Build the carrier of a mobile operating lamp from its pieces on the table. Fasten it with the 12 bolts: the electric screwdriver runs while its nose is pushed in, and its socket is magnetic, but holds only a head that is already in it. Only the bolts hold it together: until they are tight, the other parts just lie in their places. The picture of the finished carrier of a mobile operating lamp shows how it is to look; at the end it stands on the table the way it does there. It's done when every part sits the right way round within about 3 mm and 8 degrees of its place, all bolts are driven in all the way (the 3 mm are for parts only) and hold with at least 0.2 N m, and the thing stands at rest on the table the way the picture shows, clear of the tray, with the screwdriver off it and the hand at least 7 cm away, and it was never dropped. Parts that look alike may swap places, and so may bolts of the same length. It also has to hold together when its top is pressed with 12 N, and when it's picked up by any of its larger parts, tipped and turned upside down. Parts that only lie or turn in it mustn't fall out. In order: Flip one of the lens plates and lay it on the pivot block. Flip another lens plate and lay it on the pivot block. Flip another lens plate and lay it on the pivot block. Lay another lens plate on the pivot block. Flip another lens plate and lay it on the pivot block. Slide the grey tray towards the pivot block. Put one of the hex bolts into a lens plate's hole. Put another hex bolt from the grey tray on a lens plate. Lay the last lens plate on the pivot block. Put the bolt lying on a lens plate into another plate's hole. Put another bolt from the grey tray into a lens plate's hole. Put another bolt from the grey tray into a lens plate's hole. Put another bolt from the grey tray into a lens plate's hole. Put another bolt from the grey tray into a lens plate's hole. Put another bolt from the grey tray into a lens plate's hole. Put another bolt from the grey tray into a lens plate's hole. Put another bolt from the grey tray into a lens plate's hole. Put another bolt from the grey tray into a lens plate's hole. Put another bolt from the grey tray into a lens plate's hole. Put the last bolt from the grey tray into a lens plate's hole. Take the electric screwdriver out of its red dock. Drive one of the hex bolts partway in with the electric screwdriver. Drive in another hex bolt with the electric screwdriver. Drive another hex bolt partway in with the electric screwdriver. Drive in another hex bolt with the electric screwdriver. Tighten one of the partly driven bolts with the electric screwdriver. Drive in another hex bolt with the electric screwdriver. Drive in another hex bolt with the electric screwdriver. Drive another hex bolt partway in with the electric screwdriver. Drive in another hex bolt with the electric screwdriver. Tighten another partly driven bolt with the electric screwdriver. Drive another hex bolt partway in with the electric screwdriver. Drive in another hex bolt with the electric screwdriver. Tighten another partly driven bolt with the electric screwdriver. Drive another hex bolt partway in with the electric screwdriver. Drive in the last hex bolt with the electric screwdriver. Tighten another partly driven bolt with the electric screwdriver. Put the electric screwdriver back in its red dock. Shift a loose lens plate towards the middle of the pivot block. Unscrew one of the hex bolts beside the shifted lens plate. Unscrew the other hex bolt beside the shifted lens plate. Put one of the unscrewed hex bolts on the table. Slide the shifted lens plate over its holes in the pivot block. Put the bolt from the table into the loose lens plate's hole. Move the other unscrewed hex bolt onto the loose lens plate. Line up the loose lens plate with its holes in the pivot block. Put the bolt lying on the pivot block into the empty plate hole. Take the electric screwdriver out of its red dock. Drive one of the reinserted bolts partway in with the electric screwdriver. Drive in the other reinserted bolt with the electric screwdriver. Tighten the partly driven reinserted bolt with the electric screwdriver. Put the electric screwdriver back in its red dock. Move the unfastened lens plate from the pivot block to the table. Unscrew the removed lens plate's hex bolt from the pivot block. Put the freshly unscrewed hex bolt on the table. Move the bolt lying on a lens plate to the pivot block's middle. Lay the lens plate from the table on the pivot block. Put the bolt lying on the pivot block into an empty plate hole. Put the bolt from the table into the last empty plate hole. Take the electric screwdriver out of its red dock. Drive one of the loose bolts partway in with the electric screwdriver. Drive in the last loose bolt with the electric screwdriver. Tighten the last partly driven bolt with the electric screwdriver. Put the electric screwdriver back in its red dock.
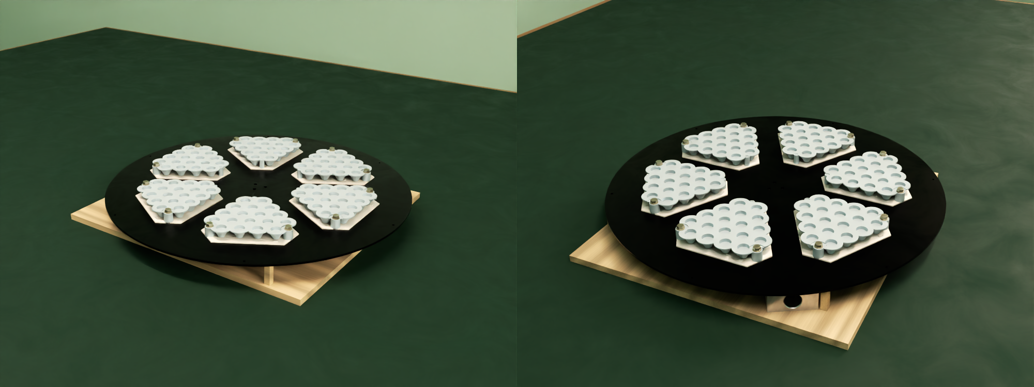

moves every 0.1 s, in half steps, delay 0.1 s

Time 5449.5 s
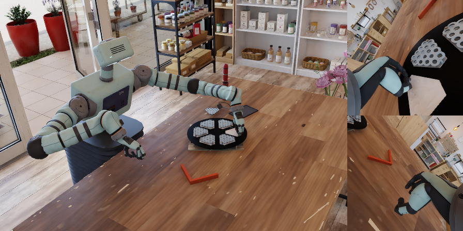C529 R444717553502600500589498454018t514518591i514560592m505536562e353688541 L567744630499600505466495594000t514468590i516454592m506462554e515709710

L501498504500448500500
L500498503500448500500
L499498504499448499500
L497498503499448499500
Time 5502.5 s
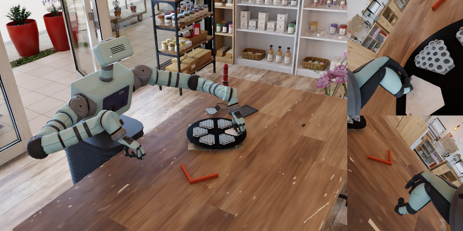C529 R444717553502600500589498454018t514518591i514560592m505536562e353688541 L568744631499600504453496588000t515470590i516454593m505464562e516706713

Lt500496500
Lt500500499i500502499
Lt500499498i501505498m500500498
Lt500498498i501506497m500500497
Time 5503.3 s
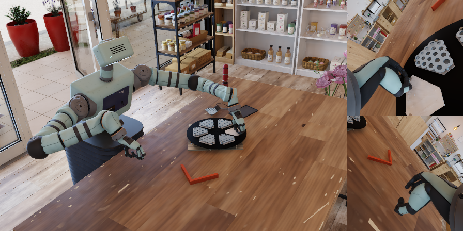C529 R444717553502600500589498454018t514518591i514560592m505536562e353688541 L567744631499600504453496588000t514468590i516454592m505463559e516706713

Lm500500497
hold
L499498501500496500500m500500498
L499498501500488500500m500499498
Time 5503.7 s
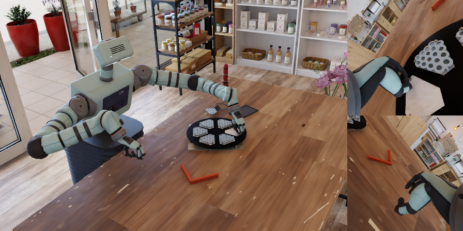C529 R444717553502600500589498454018t514518591i514560592m505536562e353688541 L567744631499600504453496588000t514468590i516455592m505463556e516706713

L497498503500476500500
L497498503500462500500
L499498501500454500500
L499498501500452500500
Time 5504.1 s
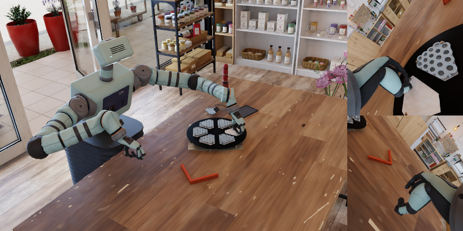C529 R444717553502600500589498454018t514518591i514560592m505536562e353688541 L567744632498600504434496575000t515468590i516455592m505462554e516705714

L499498501500452500500
L499498501500450500500
L499498501500450500500
L499496501500452500500
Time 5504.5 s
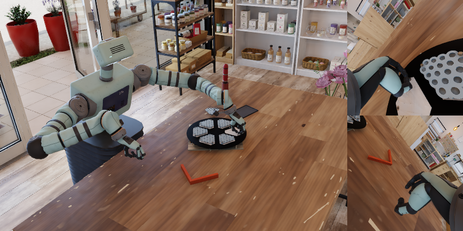C529 R444717553502600500589498454018t514518591i514560592m505536562e353688541 L567744632496600503411496545000t515468590i516455592m505462554e517704711

L499496501501452499500
L499496501501450499500
L499496501500450500500
L497496503499452499500t501496499
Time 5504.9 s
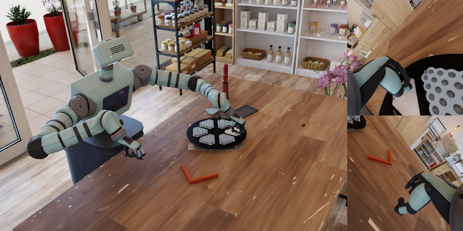C529 R444717553502600500589498454018t514518591i514560592m505536562e353688541 L567744633496600502400496509000t515468590i516455592m505462554e516704704

L497496503499452499500i500504498
L497496503500452500500
L496496504500452500500
L496498504500450500500
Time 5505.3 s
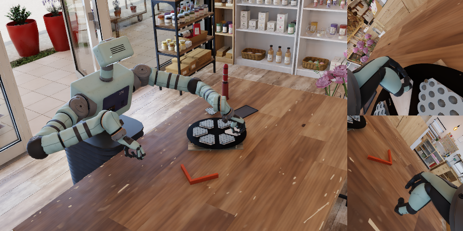C529 R444717553502600500589498454018t514518591i514560592m505536562e353688541 L567744633496600499404496472000t515467590i516455592m505462554e515704695

L496498504500450500500i501505497
L494498503501452499500e488488448
L494498503501456499500
L494496503500464500500
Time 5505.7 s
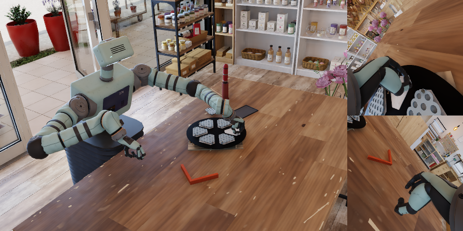C529 R444717553502600500589498454018t514518591i514560592m505536562e353688541 L566744634497600498421497439000t516466589i516456591m505462554e513702685

L493496504500474500500
hold
hold
L496496504
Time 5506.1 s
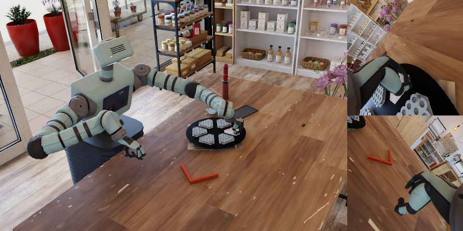C529 R444717553502600500589498454018t514518591i514560592m505536562e353688541 L565744634497600498432497427000t516466589i516457591m505462554e512702682

hold
hold
Lt500498499
hold
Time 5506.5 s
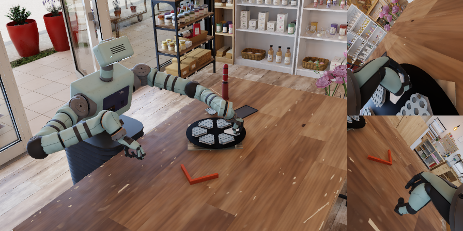C529 R444717553502600500589498454018t514518591i514560592m505536562e353688541 L565744634497600498432497427000t516466589i516457591m505462554e512702682

hold
Lt500499499i501503498
L494494503t499503500i500498499m500500502
Lt499507501i499492500m500501505
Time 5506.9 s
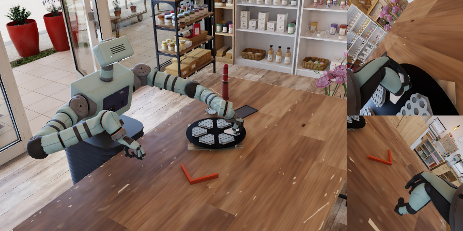C529 R444717553502600500589498454018t514518591i514560592m505536562e353688541 L565744634497600499432497427000t515466589i516457591m505462554e512702682

Lt499509501i498490500m500500505
Li499491500m500500505
Li499495500m500500502
Li500498500m500500502
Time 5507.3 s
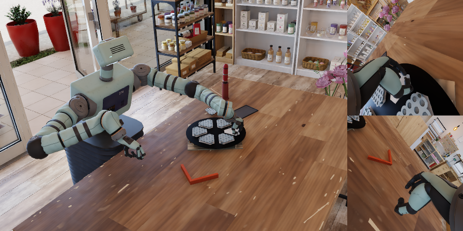C529 R444717553502600500589498454018t514518591i514560592m505536562e353688541 L565744634497600498432497427007t514474590i515447591m506463560e512702682

Lm500501503
Li500501500
hold
hold
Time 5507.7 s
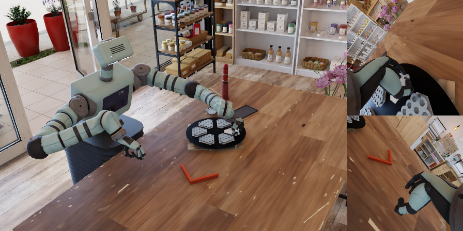C529 R444717553502600500589498454018t514518591i514560592m505536562e353688541 L565744634497600498431497427008t514475590i515446591m506464563e512702682

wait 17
L497496503500502500500
L497496503500514500500
L499496504500530500500
L499496504500552500500
